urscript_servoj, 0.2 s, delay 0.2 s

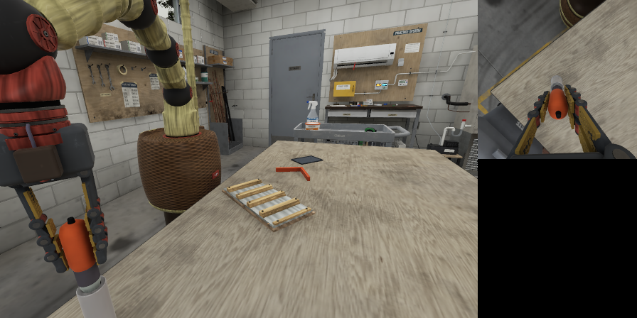R joints 63 48 14 56 1 63 -29, 386 -681 930, 0 3 -100, 56 83 2, 34. Torso joints 219. Base. Camera 712 -817 1141, -41 86 -29, 91 42 -3
servoj([1.0934, 0.8397, 0.2422, 0.9751, 0.0135, 1.1052, -0.5039])
rq_move(190)
set_torso([0.219])
set_base([0.000, 0.000, 0.0000])

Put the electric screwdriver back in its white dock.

servoj([1.0932, 0.8343, 0.2460, 0.9812, 0.0158, 1.0954, -0.5050])
rq_move(147)
